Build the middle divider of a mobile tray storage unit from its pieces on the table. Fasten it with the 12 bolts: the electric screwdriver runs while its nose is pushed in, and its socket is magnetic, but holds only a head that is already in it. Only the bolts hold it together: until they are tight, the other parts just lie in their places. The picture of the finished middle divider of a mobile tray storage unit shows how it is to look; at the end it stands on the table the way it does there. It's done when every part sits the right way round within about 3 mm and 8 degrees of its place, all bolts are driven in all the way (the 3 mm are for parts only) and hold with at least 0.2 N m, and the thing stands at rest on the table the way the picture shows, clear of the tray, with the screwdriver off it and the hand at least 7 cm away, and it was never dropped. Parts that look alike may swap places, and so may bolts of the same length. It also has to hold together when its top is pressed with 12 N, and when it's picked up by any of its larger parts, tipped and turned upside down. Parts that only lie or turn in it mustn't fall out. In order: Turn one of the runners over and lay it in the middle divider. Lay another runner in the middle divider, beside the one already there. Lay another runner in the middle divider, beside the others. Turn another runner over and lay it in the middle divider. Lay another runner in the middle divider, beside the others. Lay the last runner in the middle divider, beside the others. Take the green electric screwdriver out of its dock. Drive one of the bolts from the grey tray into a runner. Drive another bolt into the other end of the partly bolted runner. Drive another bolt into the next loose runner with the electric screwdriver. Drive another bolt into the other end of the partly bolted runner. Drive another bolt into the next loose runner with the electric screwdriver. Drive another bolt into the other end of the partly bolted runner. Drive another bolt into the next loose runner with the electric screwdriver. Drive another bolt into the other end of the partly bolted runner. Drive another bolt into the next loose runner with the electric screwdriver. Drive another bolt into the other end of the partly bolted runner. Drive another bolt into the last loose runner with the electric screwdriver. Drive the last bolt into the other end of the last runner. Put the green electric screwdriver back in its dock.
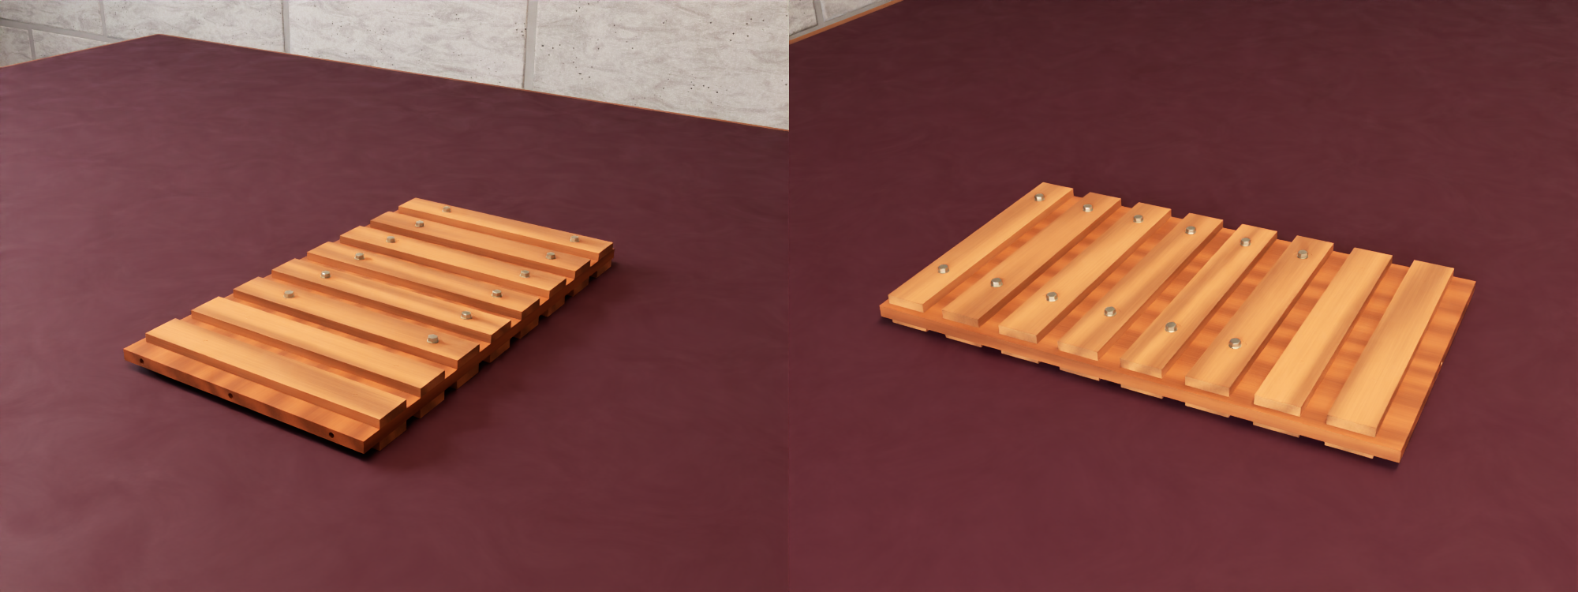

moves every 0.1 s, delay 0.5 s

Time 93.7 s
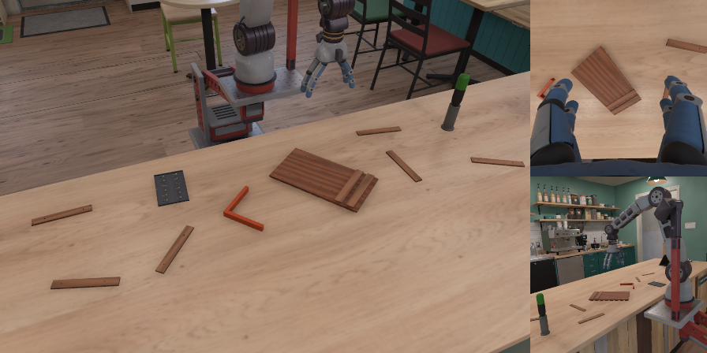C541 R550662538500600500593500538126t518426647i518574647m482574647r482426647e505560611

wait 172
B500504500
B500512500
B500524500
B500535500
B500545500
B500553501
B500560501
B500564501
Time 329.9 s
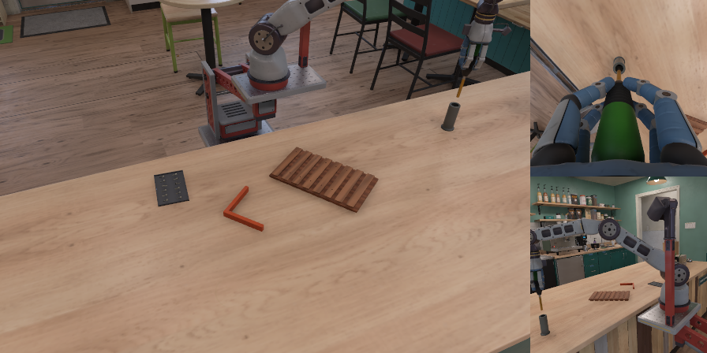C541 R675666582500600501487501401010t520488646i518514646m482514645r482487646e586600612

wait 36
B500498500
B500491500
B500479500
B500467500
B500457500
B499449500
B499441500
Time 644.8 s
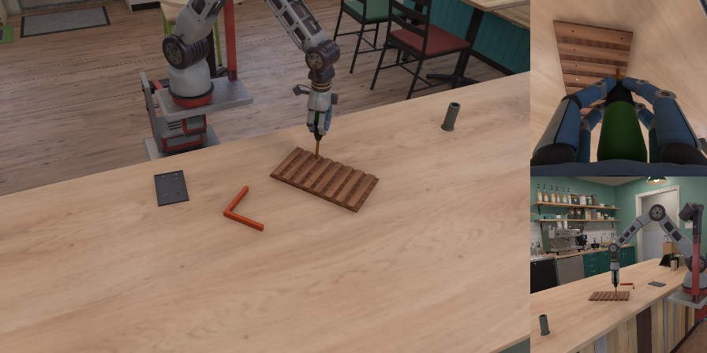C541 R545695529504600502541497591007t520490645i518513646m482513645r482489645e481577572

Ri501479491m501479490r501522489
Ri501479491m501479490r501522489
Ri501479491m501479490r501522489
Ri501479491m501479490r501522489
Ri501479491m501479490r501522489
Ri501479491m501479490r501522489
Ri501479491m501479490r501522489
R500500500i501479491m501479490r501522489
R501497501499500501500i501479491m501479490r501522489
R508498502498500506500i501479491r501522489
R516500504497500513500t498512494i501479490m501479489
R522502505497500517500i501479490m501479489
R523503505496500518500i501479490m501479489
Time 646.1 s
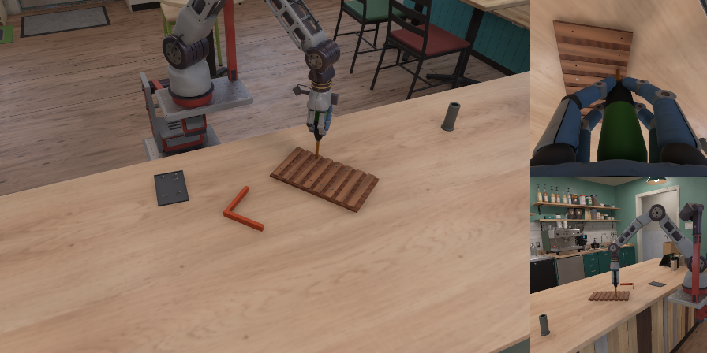C541 R545695529504600502541497591007t520490645i518513646m482513645r482489645e481577572

R522504504496500518500i501479490m501479489
R520504504496500516500i501479490
R517502503497500513500i501479490
R512498503498500510500i501479490
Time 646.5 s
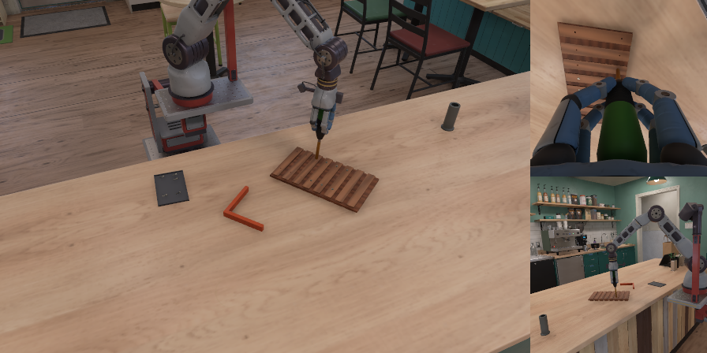C541 R547694530495600500541502591007t520490645i518513646m482513645r482489645e485579573

R504493501499500507500i501479490
R495489499500499504500i501479490
R485489497500498502500i501479490m501479490r501522489
R477491496500497503500i501479490m501479490r501522489
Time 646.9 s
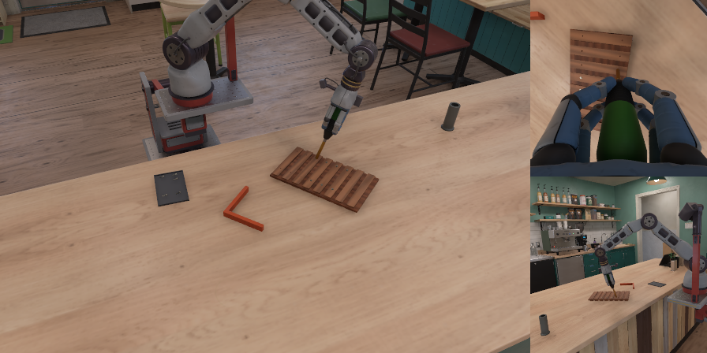C541 R556695531470595495538517591007t520490645i518513646m482513645r482488645e500592573

R469493495501496505500i501479490m501479490r501522489
R463496494502494507500i501479490r501522489
R458499494502493509500i501479490r501522489
R454503493503492512500i501479490r501522489
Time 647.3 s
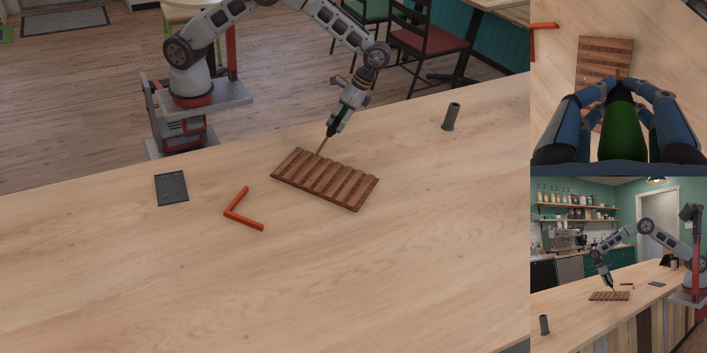C541 R557693532460591493535523591007t520490645i518513646m482513645r482489645e505597573

R453505492503491513500i501479490r501522489
R453508492504491514500i501479490r501522489
R453509493505491514500i501479490
R454511493505491514500t498512495i501479490
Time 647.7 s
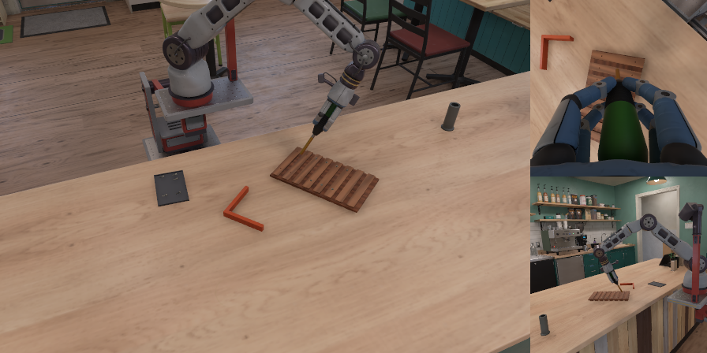C541 R545690529454588491528524593007t520490645i518513646m482513645r482489645e500591573

R454512493505491514500i501479490
R454513492505492515500i501479490
R454513493506492514500i501479490
R454515492506493513500i501479490
